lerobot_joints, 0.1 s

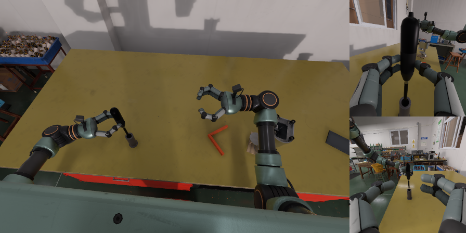R joints 14 6 93 98 -95 17, 465 -41 362, -10 99 0, 99 10 0, 48, tips 0 -33 129, 12 32 130, -12 32 131. L joints -13 42 85 138 -72 -18, 429 275 244, 39 -92 -1, -92 -39 1, 26, tips 0 22 145, 12 -21 146, -12 -22 146. Torso joints 811. Base. Camera 122 8 799, 54 5 -84, 10 -100 0
{"right_j1.pos": 13.9, "right_j2.pos": 6.4, "right_j3.pos": 93.0, "right_j4.pos": 98.1, "right_j5.pos": -95.1, "right_j6.pos": 16.9, "right_grip.pos": 38, "right_thumb_x.pos": 0.0, "right_thumb_y.pos": -33.3, "right_thumb_z.pos": 129.2, "right_index_x.pos": 11.5, "right_index_y.pos": 31.9, "right_index_z.pos": 130.5, "right_middle_x.pos": -11.5, "right_middle_y.pos": 32.2, "right_middle_z.pos": 130.6, "left_j1.pos": -13.4, "left_j2.pos": 41.8, "left_j3.pos": 84.8, "left_j4.pos": 138.2, "left_j5.pos": -71.5, "left_j6.pos": -17.7, "left_grip.pos": 21, "left_thumb_x.pos": 0.0, "left_thumb_y.pos": 21.7, "left_thumb_z.pos": 144.7, "left_index_x.pos": 11.5, "left_index_y.pos": -21.3, "left_index_z.pos": 145.8, "left_middle_x.pos": -11.5, "left_middle_y.pos": -21.7, "left_middle_z.pos": 146.2, "t1.pos": 811.0, "forward.pos": 0.0, "left.pos": 0.0, "turn_left.pos": 0.0}

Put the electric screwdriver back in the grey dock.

{"right_j1.pos": 13.9, "right_j2.pos": 6.4, "right_j3.pos": 93.0, "right_j4.pos": 98.1, "right_j5.pos": -95.1, "right_j6.pos": 16.9, "right_grip.pos": 39, "right_thumb_x.pos": 0.0, "right_thumb_y.pos": -33.4, "right_thumb_z.pos": 129.2, "right_index_x.pos": 11.5, "right_index_y.pos": 32.0, "right_index_z.pos": 130.4, "right_middle_x.pos": -11.5, "right_middle_y.pos": 31.9, "right_middle_z.pos": 130.6, "left_j1.pos": -11.4, "left_j2.pos": 38.2, "left_j3.pos": 80.1, "left_j4.pos": 134.9, "left_j5.pos": -74.4, "left_j6.pos": -19.4, "left_grip.pos": 9, "left_thumb_x.pos": 0.0, "left_thumb_y.pos": -0.8, "left_thumb_z.pos": 135.0, "left_index_x.pos": 11.5, "left_index_y.pos": -1.7, "left_index_z.pos": 138.0, "left_middle_x.pos": -11.5, "left_middle_y.pos": -4.7, "left_middle_z.pos": 140.3, "t1.pos": 811.1, "forward.pos": -0.1, "left.pos": -0.1, "turn_left.pos": 0.0}
